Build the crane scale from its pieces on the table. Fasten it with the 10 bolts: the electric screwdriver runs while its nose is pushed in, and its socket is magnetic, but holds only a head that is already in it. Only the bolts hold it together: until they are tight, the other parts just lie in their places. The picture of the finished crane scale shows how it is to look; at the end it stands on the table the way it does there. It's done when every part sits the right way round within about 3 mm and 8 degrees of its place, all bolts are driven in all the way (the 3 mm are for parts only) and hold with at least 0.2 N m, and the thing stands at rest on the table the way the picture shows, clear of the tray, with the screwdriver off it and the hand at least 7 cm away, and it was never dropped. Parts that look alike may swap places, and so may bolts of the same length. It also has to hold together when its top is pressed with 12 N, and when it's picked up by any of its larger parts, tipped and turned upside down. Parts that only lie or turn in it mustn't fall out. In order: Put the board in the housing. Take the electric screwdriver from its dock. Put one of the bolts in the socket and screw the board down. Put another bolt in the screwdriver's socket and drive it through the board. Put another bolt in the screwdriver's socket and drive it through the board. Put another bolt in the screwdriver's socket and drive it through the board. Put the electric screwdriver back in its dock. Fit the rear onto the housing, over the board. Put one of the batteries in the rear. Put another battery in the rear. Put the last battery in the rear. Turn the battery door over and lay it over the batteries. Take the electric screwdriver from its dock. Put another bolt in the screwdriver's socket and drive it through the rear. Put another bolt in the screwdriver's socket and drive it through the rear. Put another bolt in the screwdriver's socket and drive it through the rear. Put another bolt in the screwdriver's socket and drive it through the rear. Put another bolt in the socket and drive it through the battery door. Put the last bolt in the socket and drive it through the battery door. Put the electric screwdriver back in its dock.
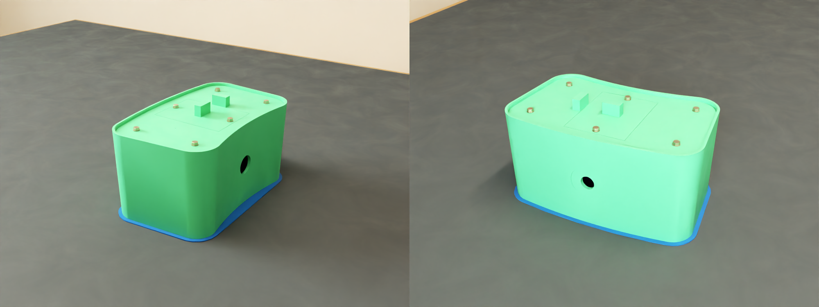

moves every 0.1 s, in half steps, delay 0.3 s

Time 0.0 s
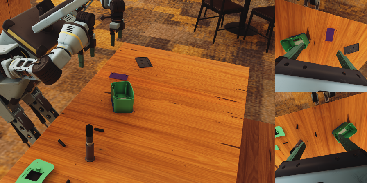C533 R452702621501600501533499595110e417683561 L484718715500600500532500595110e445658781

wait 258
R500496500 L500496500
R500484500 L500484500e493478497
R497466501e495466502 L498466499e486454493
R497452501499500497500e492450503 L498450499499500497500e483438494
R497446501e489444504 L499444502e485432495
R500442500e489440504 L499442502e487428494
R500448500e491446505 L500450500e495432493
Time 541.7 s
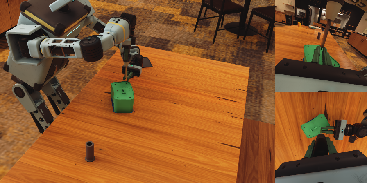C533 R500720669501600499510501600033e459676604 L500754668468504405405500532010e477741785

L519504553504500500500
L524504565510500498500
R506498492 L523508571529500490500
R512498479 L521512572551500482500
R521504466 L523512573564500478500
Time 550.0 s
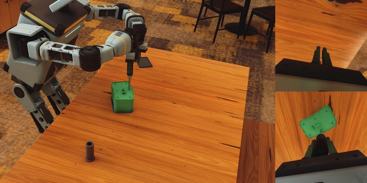C533 R506736660501600500510500600033e459686599 L517756725500600500405500532009e490701797

hold
hold
hold
hold
hold
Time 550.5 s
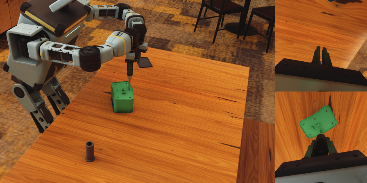C533 R506736660501600501510499600033e458686598 L517756725500600500405500532009e490701797

hold
R501510498
hold
hold
hold
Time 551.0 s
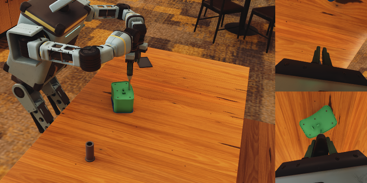C533 R506736660501600501510499600033e458686598 L517756725500600500405500532009e490701797

hold
hold
R499510497
hold
hold
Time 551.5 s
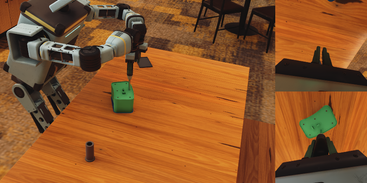C533 R506736660501600500510500600033e458686599 L517756725500600500405500532009e490701797

hold
hold
hold
hold
hold
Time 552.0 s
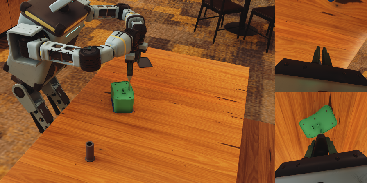C533 R506736660501600501510499600033e458686598 L517756725500600500405500532009e490701797

hold
hold
hold
hold
hold
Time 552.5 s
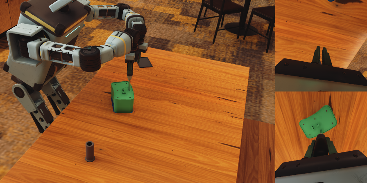C533 R506737660501600501510499600033e458686598 L517756725500600500405500532009e490701797

hold
hold
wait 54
R501506498
R499488497
R499468497
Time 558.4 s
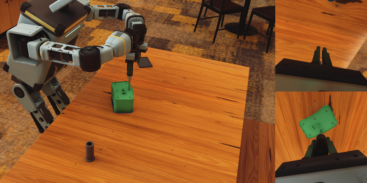C533 R506737660501600501510499600033e458686598 L517756725500600500405500532009e490701797

R499446497e498464504
R498430495
R487442467500502500500
R474464434500506500500
R467482413500508500500
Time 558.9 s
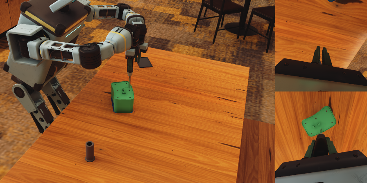C533 R505726659501600500510500600033e458680599 L517755725500600500405500532009e490700797

R463492407500508500500
R461496406501510503500
R462496404499510502500
R463498407500510500500e437500432
R463498407500512500500
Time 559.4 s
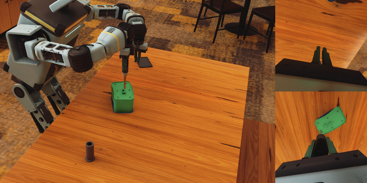C533 R497721637501600500517500599033e447679579 L517756725500600500405500532009e490700797

R461498406500512500500
R461500406499512502500
R463496407499512502500
R463498407500512500500
R464498405500512500500
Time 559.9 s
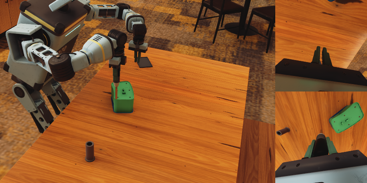C533 R487721611501600500527500596033e428681562 L517756725500600500405500532009e489700797

R465498403500512500500e428502465
R466498406500512500500 Le502500501
R463498407499512502500
R464494405498512499500
R461504406499512502500
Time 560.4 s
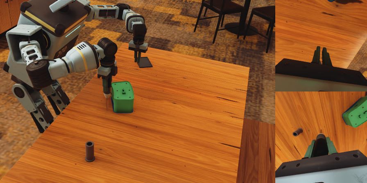C533 R477721585500600500538500592033e409682552 L517756725499600500405499532009e490701797

R463498407500510500500
R464498409500508500500
R465500412500508500500
R467504415498508499500
R474520434498506499500
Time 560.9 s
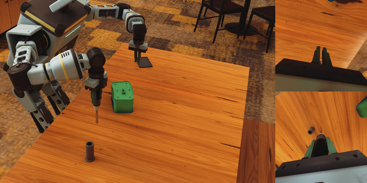C533 R467721559501600500547500588033e392684548 L517756725500600500405500532009e490700797

R481534456
R491540478499502502500
R498534495
R502520501
hold
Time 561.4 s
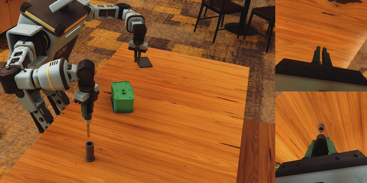C533 R461728543501600499551501586033e384687547 L517756725500600500405500532009e490700797

hold
R499498502
hold
hold
hold
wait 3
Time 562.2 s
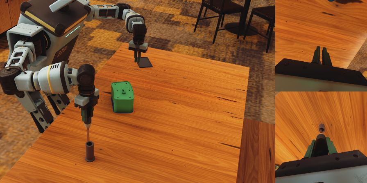C533 R461731543500600499551501586033e384688547 L517756725500600500405500532009e490700797

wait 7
R503504499
R507518499502500501500
R508528502
R504528502e500500500
R500536500
R498550499
R497562501
R500566500
